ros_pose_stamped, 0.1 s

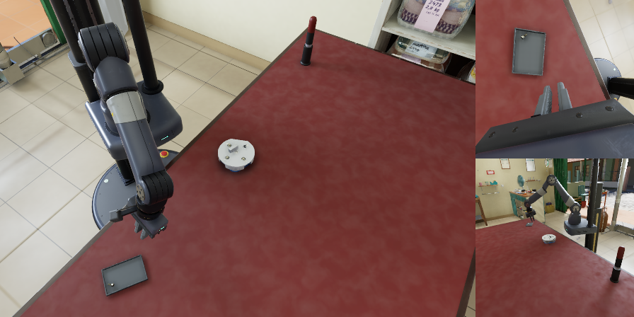R 523 -137 83, -15 -30 -94, -95 -20 22, 14. Base. Camera 1037 -154 966, -52 34 -78, 54 84 0
pose: {position: {x: 0.5226, y: -0.1365, z: 0.0829}, orientation: {x: 0.775, y: -0.608, z: 0.033, w: 0.169}}
gripper: {position: 0.0144}
base: {forward: 0.0000, left: 0.0000, turn_left: 0.000}

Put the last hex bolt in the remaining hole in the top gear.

pose: {position: {x: 0.5342, y: -0.1620, z: 0.0815}, orientation: {x: 0.710, y: -0.689, z: 0.043, w: 0.135}}
base: {forward: 0.0001, left: -0.0001, turn_left: 0.000}
